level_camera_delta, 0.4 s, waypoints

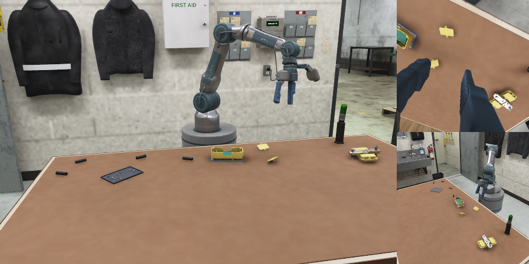R 431 309 1533, -2 98 -18, 96 7 27, 58. Base. Camera 550, -1 28 96, 100 2 0

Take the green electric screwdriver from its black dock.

R641505544495472492500 B500500500
